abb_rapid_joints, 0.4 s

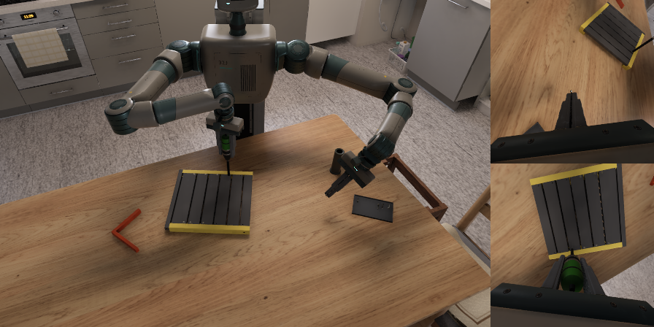R joints 90 21 -82 127 -85 96 -54, 423 -31 159, 0 0 -100, -34 -94 0, 37. L joints 63 70 -66 103 -72 71 -17, 555 356 83, 7 -53 -85, -70 -63 34, 2. Torso joints 616. Base. Camera 1431 92 1114, -70 -4 -71, -4 100 -2
T_ROB_R: MoveAbsJ [90.2,21.1,-81.7,126.9,-84.9,96.3,-53.9], vmax, fine, tool0;
T_ROB_R: g_MoveTo 36.7;
T_ROB_L: MoveAbsJ [63.0,70.5,-65.6,102.7,-72.3,71.5,-17.4], vmax, fine, tool0;
T_ROB_L: g_MoveTo 1.7;
Set_torso [616.0];
Set_base [0.0,0.0,0.0];

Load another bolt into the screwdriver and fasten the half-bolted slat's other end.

T_ROB_R: MoveAbsJ [89.7,21.2,-82.1,127.0,-85.6,96.0,-54.0], vmax, fine, tool0;
T_ROB_R: g_MoveTo 26.7;
T_ROB_L: MoveAbsJ [52.2,67.8,-59.1,101.6,-50.6,59.7,-50.8], vmax, fine, tool0;
T_ROB_L: g_MoveTo 0.0;
